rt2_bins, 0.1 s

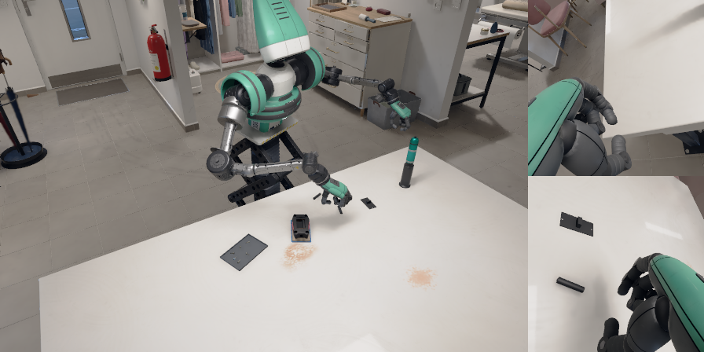R 517 -203 829, -1 -1 -100, 80 61 -1, 18, tips 17 24 106, 17 70 108, 6 44 74, -10 40 66, -21 39 59. L 451 434 860, 0 0 -100, -100 0 0, 6, tips 18 -32 107, 18 -62 108, 6 -44 74, -10 -40 66, -22 -39 59. Base. Camera 1075 -1160 1738, -57 59 -58, 74 68 -4

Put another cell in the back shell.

0 130 136 119 128 128 137 222 128 130 126 129 125 126 128 128 127 128 128 127 128 128 126 128 128 128 128 128 128 239 128 128 128 128 128 128 128 128 128 128 128 128 128 128 128 128 128 128
